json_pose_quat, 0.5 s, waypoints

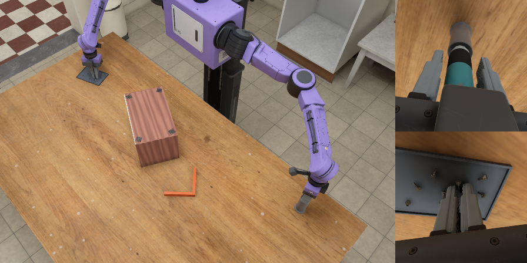R 429 -424 777, 11 10 -99, -68 73 0, 8. L 220 797 891, 0 0 -100, 96 29 0, 48. Base. Camera 929 951 2122, -39 -44 -81, -74 67 0
{"right": {"position": [0.429, -0.424, 0.777], "rotation": [0.068, -0.367, 0.927, 0.028], "gripper": 0.008}, "left": {"position": [0.220, 0.797, 0.891], "rotation": [0.001, -0.594, -0.805, 0.000], "gripper": 0.048}, "base": [0.000, 0.000, 0.000]}

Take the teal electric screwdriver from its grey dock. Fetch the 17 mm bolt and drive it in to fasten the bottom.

{"right": {"rotation": [0.068, -0.367, 0.927, 0.027], "gripper": 0.000}, "left": {"gripper": 0.000}}
